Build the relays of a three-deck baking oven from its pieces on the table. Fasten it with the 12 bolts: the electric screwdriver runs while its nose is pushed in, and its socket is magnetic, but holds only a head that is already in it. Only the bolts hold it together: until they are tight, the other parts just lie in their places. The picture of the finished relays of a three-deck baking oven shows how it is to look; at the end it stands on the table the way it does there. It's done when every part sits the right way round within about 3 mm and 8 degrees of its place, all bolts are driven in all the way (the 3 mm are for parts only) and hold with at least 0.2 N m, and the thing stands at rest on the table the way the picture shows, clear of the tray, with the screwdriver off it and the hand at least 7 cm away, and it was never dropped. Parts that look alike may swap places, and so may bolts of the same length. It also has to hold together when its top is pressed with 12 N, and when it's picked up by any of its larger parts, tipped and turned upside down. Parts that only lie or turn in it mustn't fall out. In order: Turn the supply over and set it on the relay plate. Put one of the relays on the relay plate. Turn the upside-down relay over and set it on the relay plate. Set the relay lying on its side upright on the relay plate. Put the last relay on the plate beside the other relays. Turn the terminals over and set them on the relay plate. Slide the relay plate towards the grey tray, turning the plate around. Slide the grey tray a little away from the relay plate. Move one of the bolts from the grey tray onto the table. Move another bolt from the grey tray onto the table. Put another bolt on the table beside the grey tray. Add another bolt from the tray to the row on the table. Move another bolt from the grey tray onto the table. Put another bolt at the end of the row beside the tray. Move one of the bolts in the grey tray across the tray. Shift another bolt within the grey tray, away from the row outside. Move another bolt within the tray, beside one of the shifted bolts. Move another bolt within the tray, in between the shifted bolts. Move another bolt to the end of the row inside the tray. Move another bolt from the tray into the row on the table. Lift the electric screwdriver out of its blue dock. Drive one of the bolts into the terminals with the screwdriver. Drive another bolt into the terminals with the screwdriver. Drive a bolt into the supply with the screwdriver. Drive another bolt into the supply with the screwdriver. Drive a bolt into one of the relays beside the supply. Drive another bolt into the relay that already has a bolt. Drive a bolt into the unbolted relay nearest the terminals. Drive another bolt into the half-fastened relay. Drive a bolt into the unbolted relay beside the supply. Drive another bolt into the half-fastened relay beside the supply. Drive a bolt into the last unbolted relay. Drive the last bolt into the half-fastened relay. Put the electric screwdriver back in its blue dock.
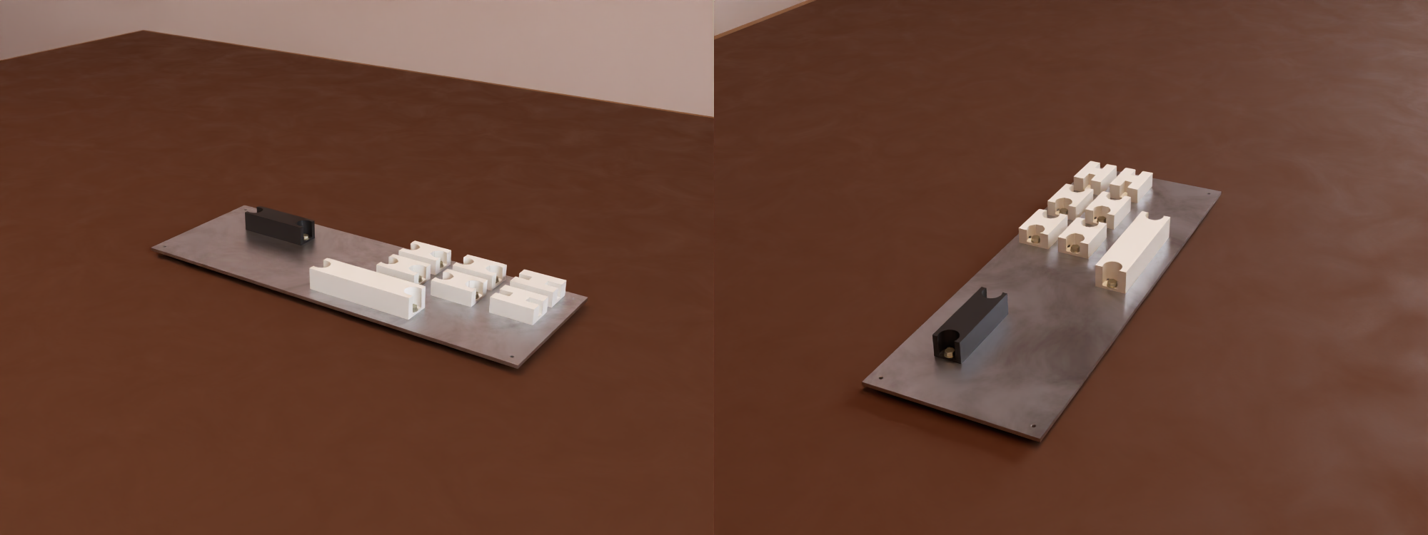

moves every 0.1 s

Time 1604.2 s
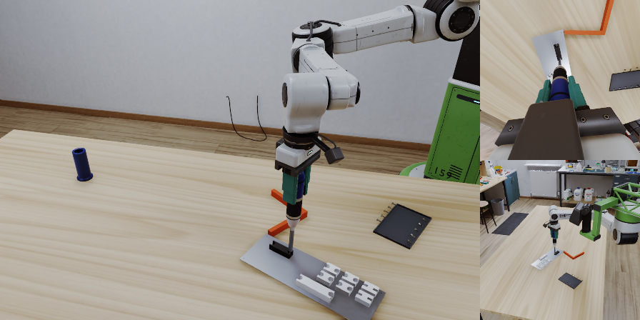C532 R529635429500600499564500577033e546579513

hold
hold
hold
hold
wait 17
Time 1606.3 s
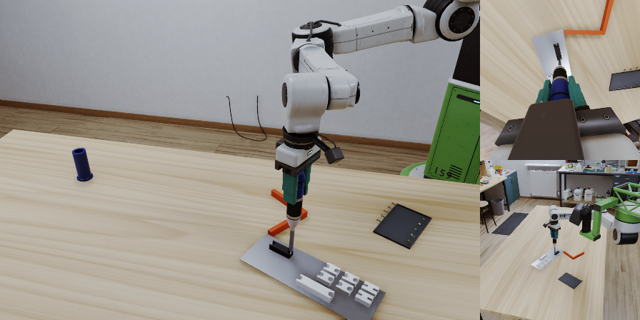C532 R529635429500600499564500577033e546579514

hold
hold
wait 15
R499499500
R499500500
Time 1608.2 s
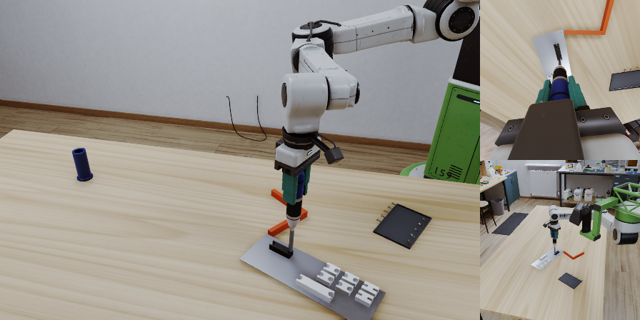C532 R529635429500600499564500577033e546579514

R500502500
R500503500
R500503501
R500503501
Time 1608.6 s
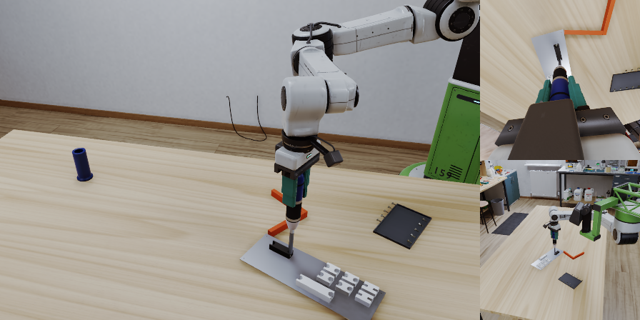C532 R529637429501600499564500577033e546580514

R500502501
R500502500
R500503500
R500503500
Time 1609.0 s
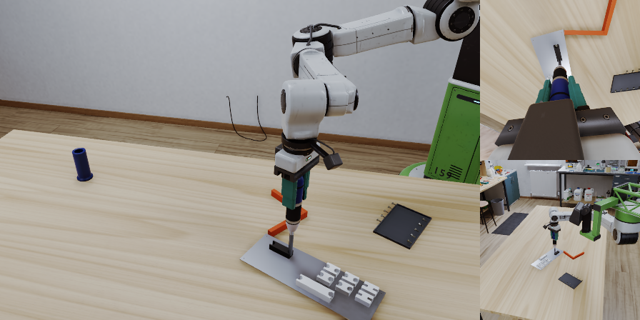C532 R529638429501600499564500577033e546581514

R500504500
R500505500
R501504500
R501504500
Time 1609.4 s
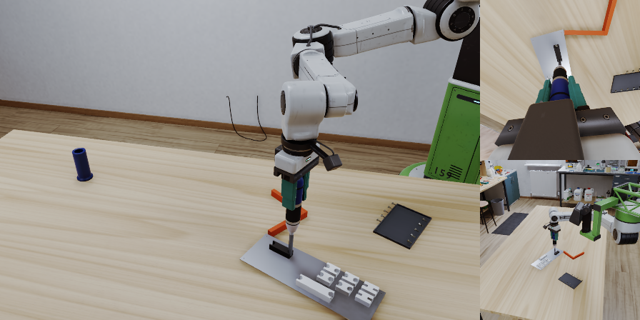C532 R529639429500600500564500577033e546581513

hold
hold
hold
R501504500
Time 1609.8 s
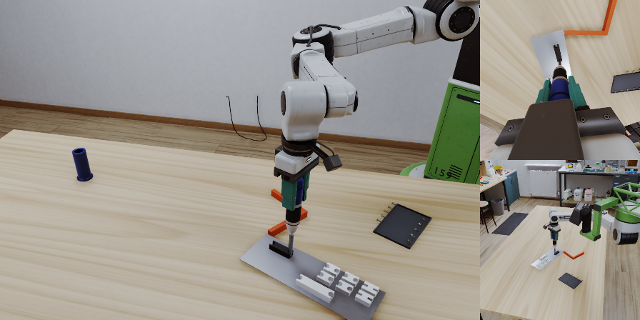C532 R529639429501600500564500577033e546581513

hold
hold
hold
hold
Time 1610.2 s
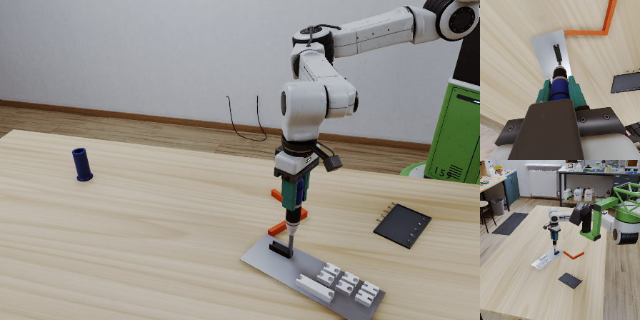C532 R529639429500600500564500577033e546581513

R500504500
hold
R501504500
hold
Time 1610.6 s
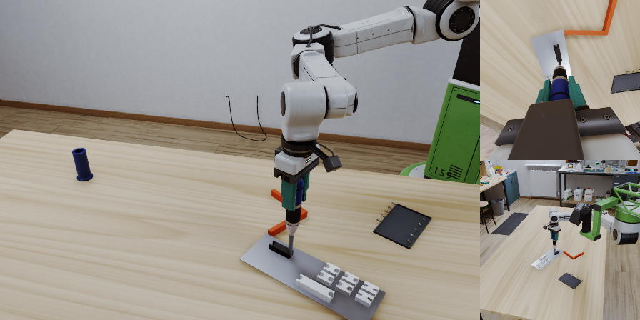C532 R529640429501600500564500577033e546581513

hold
hold
hold
hold
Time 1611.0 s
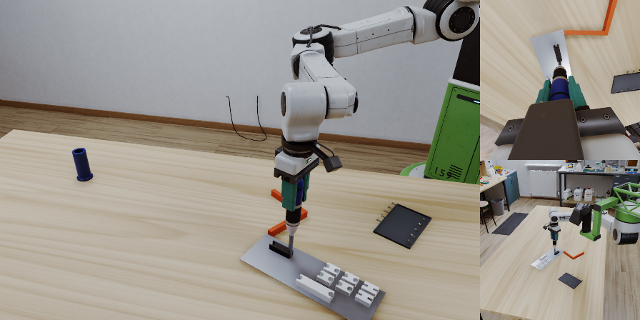C532 R529640429501600500564500577033e546581513

hold
R501504500
hold
hold
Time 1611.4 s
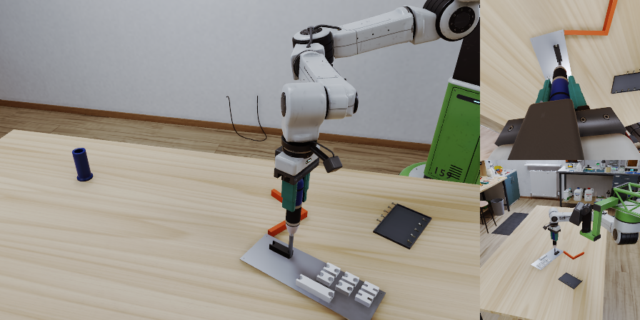C532 R529640429500600500564500577033e546581513

hold
R500504500
hold
hold
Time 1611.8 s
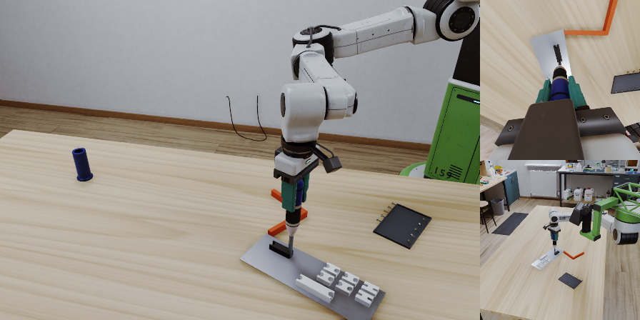C532 R529640429501600500563500577033e546582513

R501503500
hold
R501504500
hold
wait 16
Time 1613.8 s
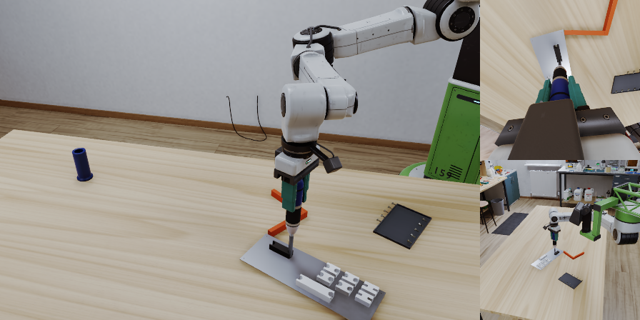C532 R529640429501600500564500577033e546582513

R503503499500500502500
R505502497502500503500
R508501495503500505500
R510501493505500507500
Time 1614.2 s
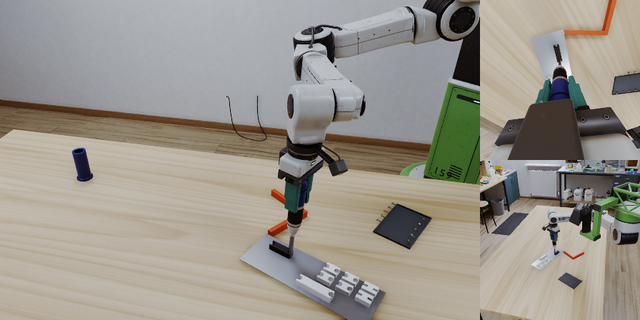C532 R531640428496600503564500577033e547581511

R513502492506500509500
R515503491507500510500e505493479
R515504491507500510500
R514505491507500510500
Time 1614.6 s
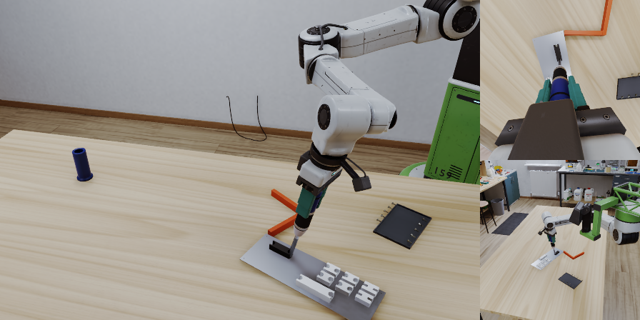C532 R536640424482598513564502577033e549578502

R514506491508500510500
R514505491508500510500
R514506491507500509500
R512506492506500508500
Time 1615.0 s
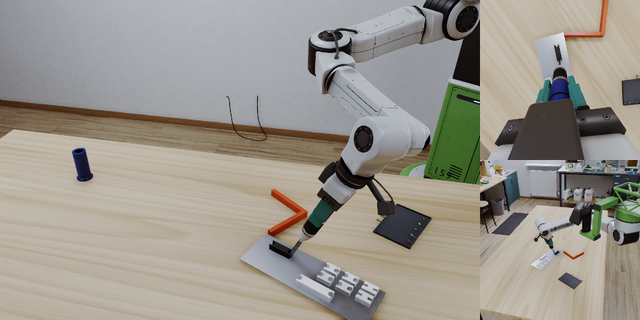C532 R542642420467592523563503578033e553578491

R509505493505500507500
R507501495504500505500e508498485
R505496497
R504490499
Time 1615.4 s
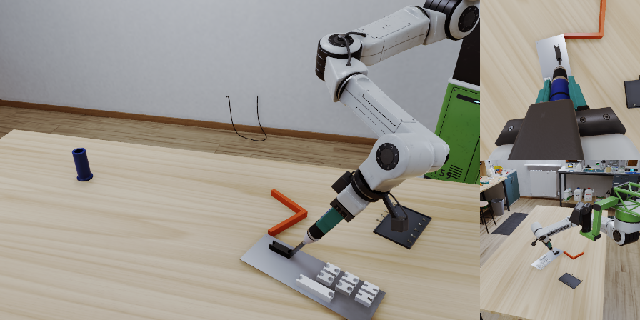C532 R545643417460587529563503578033e556578485

R504485503499499497500
R504482509497497494500
R503480516495495491500e483490530
R502481522493493488500
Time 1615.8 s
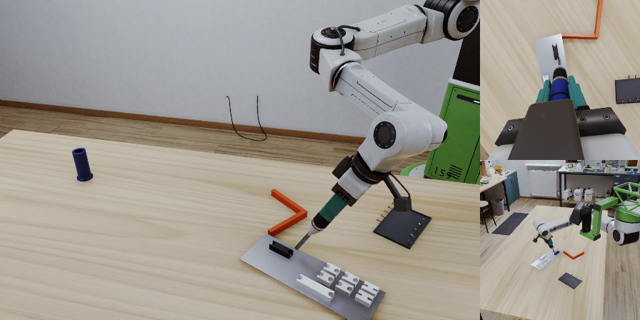C532 R547637421467591523560502580033e552575492

R502482527492492485500
R501485530491491484500
R502489532490490484500e487506558
R502492533489490484500
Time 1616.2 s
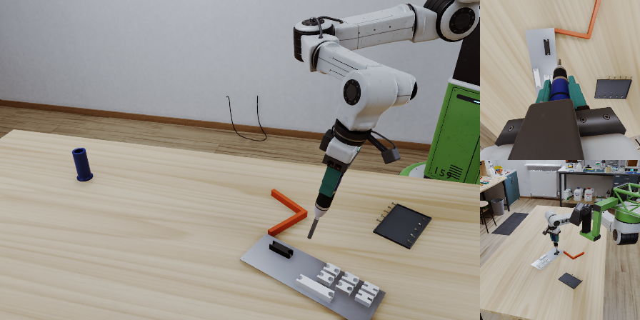C532 R548631433486599507549501587033e545576514

R502494532488490485500
R501498532488490485500
R501500532488490486500e505519555
R501502532487491486500
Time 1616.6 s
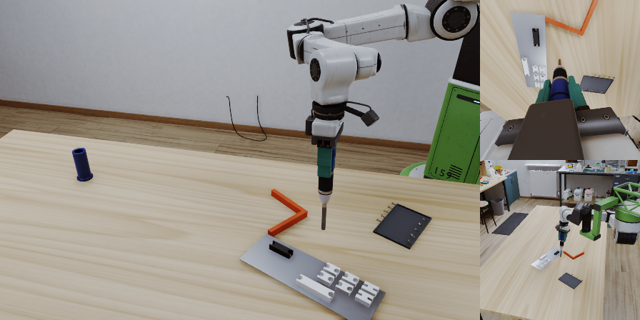C532 R548630446507599489536508593033e545583539

R503504531487491486500
R503506531487490487500
R503508530486491487500
R503510530485491487500
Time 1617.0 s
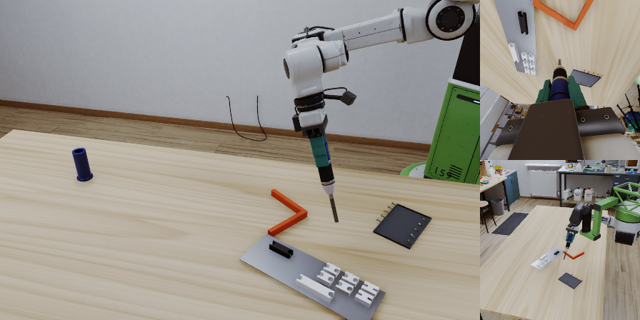C532 R549633459529591471526521594033e553595558

R504513529485491488500
R505515528485492489500e527529530
R506517528484492489500
R507519527483492489500
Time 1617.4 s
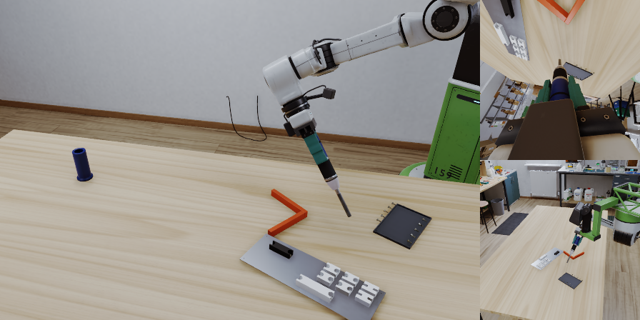C532 R551639471547577456520539590033e565608571

R507522526483493489500
R508524525483493489500
R509525525483494490500
R510527523483494490500
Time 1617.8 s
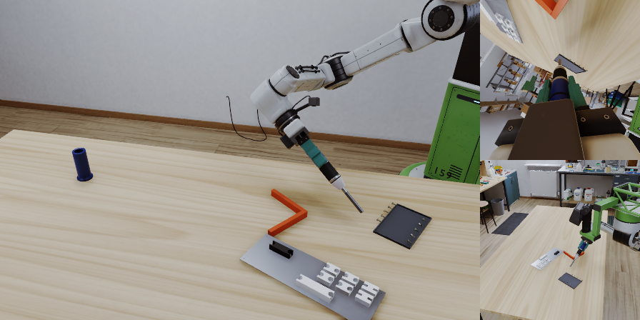C532 R555650482562555445519558579033e578621576

R510529520484495491500e522522498
R509529516485496492500
R507527513488497494500
R506523508492497495500
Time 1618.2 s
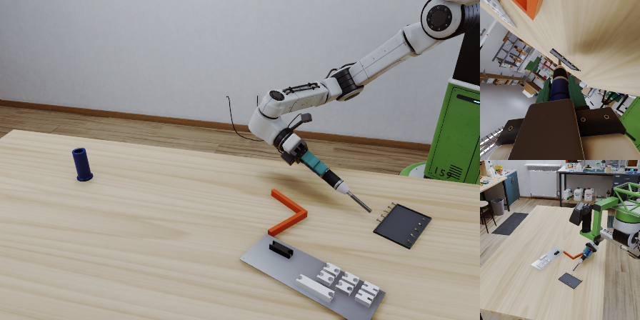C532 R559662489571535439522572566033e587630574

R504516504496498497500
R502510501
R501506500499500500500
hold
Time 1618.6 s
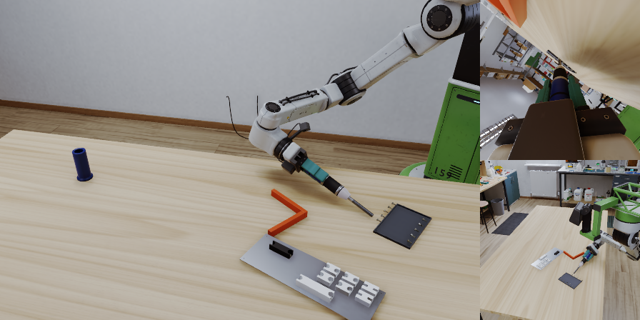C532 R560667490573531439523574564033e588632572

R500500500
hold
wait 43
R501499499
R502499497
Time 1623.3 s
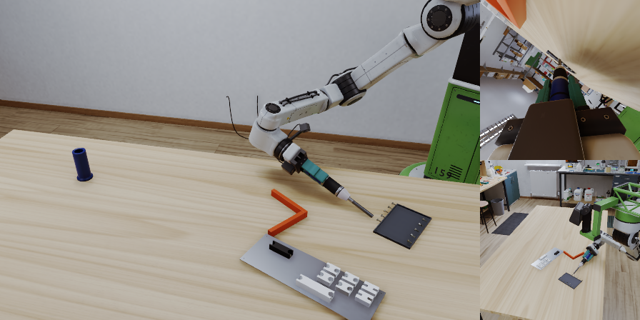C532 R560668490573531439523574564033e588632572

R503500496
R503500497
R503500497
R503500497
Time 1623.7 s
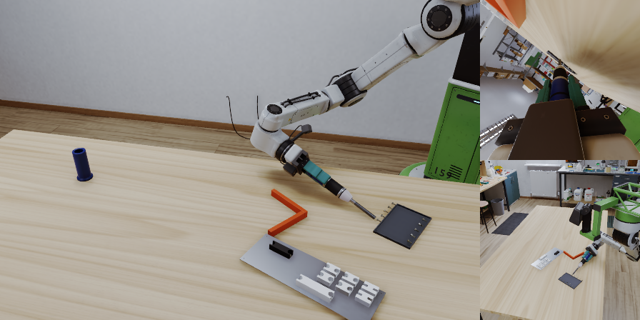C532 R561668489573531439523574564033e589633571

R503500497
R502499498
R502499499
R503499498
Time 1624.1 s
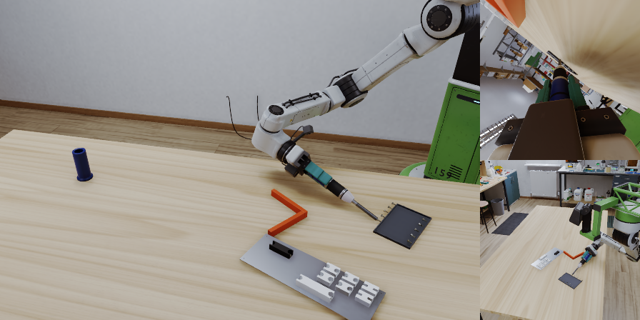C532 R562668488573530439523574564033e589633571

R503499498
R502499498
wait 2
R501499499
hold
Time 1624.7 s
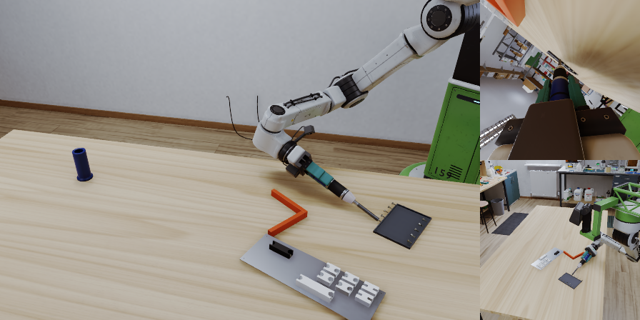C532 R563668487573531439523574564033e589634571

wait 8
R501500500
R500498501
R499496501
R496493500
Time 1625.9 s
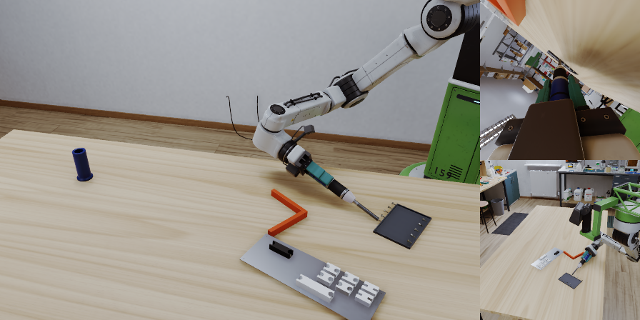C532 R562667487573531439523574564033e589634571

R493492497e491494500
R492493495
R493495495
R496497497
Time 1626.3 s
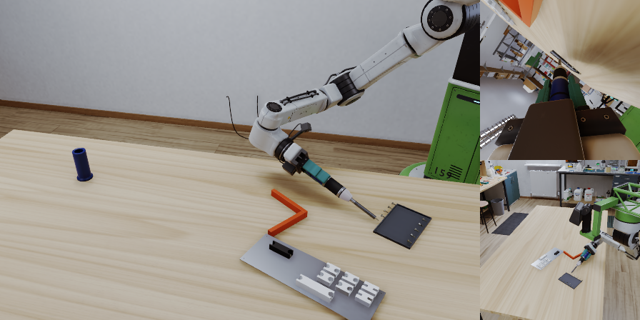C532 R559665486573531439523574564033e586632571

hold
hold
R500499500
hold
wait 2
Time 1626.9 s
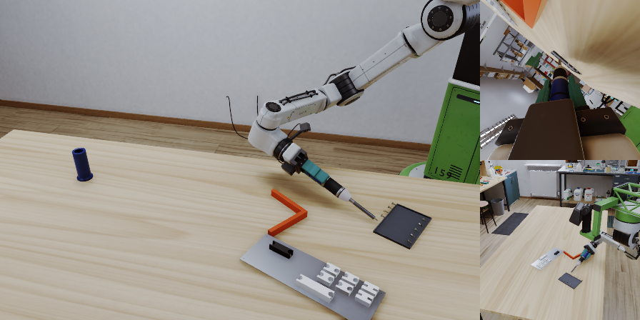C532 R559665485573531439523574564033e585631570

hold
hold
hold
hold
hold
R500499500
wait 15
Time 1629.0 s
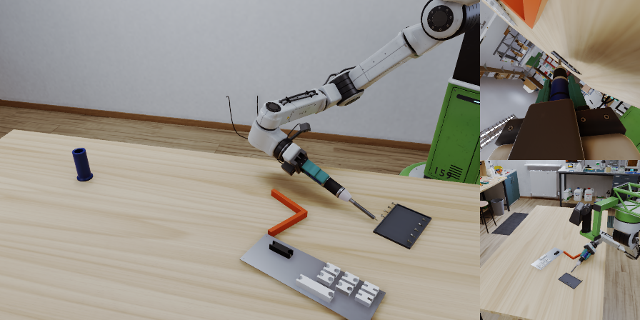C532 R559665485573531439523574564033e585631570

hold
hold
hold
hold
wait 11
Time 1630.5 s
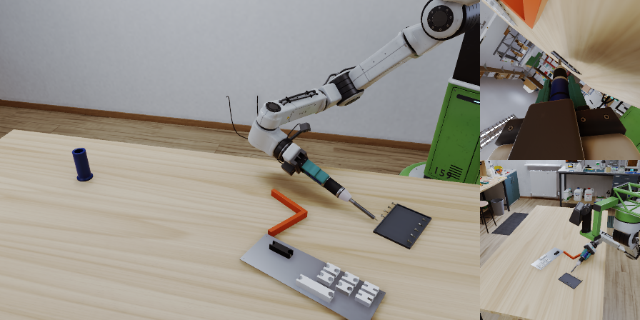C532 R559665485573531439523574564033e585631570

hold
hold
hold
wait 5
R500496499
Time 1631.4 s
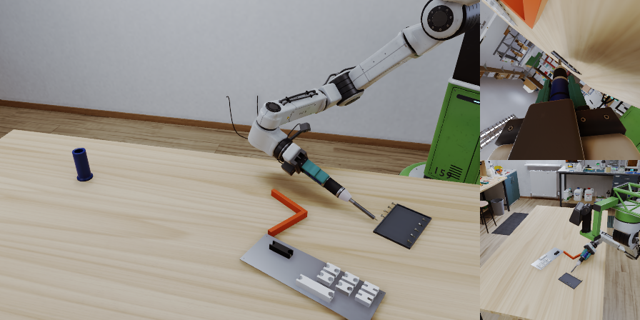C532 R559665485573531439523574564033e585631570

R498492497500500501500
R495484492502500504500
R492477487504499508500
R488470480505498511500
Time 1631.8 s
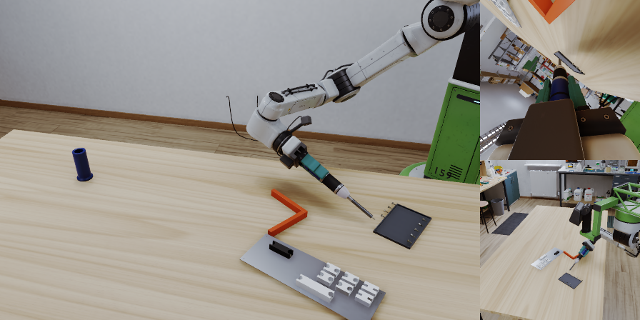C532 R556658481570540441515572567033e582629571

R485467473506498514500
R483466467508498516500
R482467463508497517500e461465482
R482469460508496518500
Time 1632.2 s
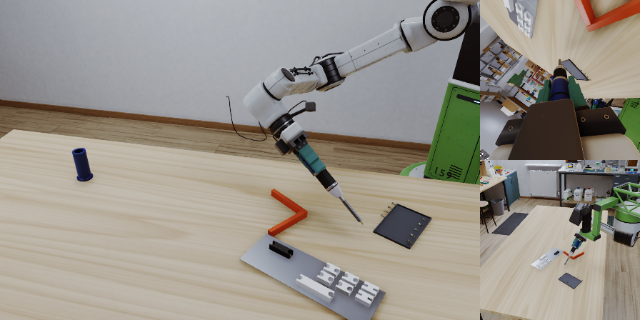C532 R549644467560562450496565576033e568617566

R483471459509497518500
R484476458509497517500
R484479457509496517500
R486482455510495517500
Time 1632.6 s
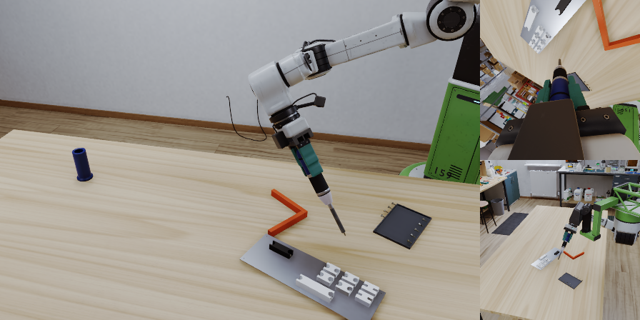C532 R542635449544582464476550583033e553602550

R488484454510495517500e477461447
R489486454510496517500
R489488454511496517500
R489491453511495517500
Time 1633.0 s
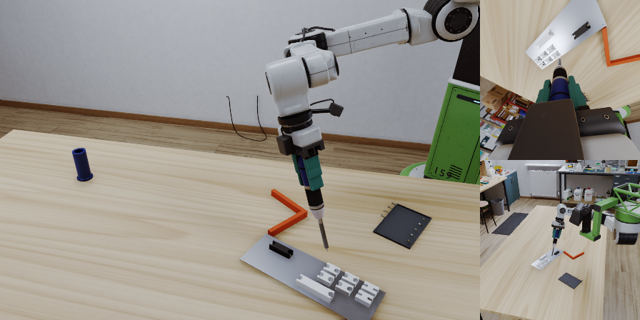C532 R538629429524595481460528587033e546586526

R488495454511494516500
R489500459510495515500e509475439
R490504465509496513500
R492507474507497510500
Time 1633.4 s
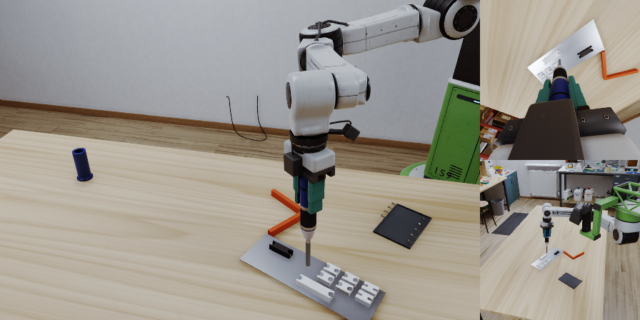C532 R534630412506600496450506587033e549576501

R495510483505498507500
R496509492
R498508498501500501500
R499506500
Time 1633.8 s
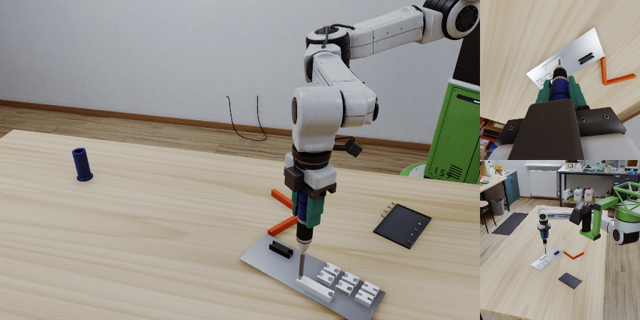C532 R532634409501600500449501586033e552576493

R500503500
hold
hold
R500498501500500501500
